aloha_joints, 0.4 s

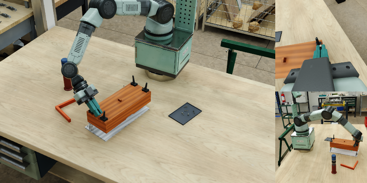R joints 25 66 18 71 41 55 -122, 618 -25 146, 18 73 -66, 97 -23 2, 6. Camera 1664 733 1239, -70 -38 -61, -47 88 0
[0.437, 1.160, 0.313, 1.239, 0.709, 0.957, -2.123, 0.06]

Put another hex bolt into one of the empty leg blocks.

[0.438, 1.169, 0.315, 1.239, 0.709, 0.949, -2.130, 0.00]
